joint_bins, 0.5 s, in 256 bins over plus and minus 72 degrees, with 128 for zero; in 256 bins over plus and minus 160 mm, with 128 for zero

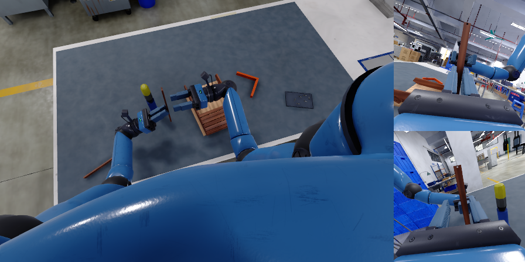R joints 7 5 86 90 -96 101, 465 -37 252, 0 100 -1, 98 0 -18, 46. L joints 0 11 53 113 -97 75, 467 13 208, 7 -92 40, -99 0 17, 15. Torso joints 740. Base. Camera 85 -16 880, 35 -10 -93, -28 -96 0

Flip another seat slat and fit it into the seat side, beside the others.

126 129 126 128 130 128 88 128 128 128 128 128 128 23 128 128 128 128
